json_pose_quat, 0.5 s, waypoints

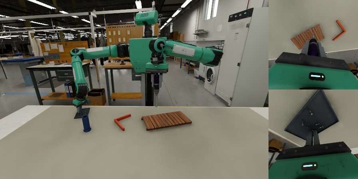R 494 -515 19, -6 -34 -94, 98 -19 0, 4. L 614 98 292, 0 0 -100, -24 -97 0, 29. Base. Camera 1316 118 515, -92 -20 -33, -19 98 -4
{"right": {"position": [0.494, -0.515, 0.019], "rotation": [0.111, 0.761, 0.625, -0.134], "gripper": 0.004}, "left": {"position": [0.614, 0.098, 0.292], "rotation": [0.001, -0.993, 0.121, 0.000], "gripper": 0.029}, "base": [0.000, 0.000, 0.000]}

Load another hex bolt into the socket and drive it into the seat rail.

{"right": {"position": [0.495, -0.513, 0.018], "rotation": [0.110, 0.762, 0.625, -0.131], "gripper": 0.014}, "left": {"position": [0.613, 0.098, 0.292], "rotation": [-0.001, -0.993, 0.119, 0.000], "gripper": 0.000}}
